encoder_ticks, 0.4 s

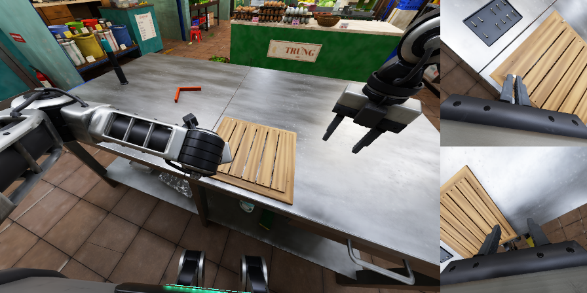R joints 84 62 -70 115 -86 105 -93, 391 -269 930, 0 0 -100, -57 -82 0, 54. L joints 79 25 -95 129 -136 101 -62, 383 61 833, 54 7 -84, 25 -96 8, 6. Torso joints 321. Base. Head 4 48. Camera 118 6 1192, 66 5 -75, 8 -100 0
3003,2757,1251,3353,1065,3240,992,54,2943,2331,965,3512,506,3197,1339,6,321,0,0,2048,2098,2598

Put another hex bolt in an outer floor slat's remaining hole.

3004,2757,1252,3352,1067,3242,992,54,2976,2296,882,3499,494,3175,1385,4,320,0,0,2048,2097,2598
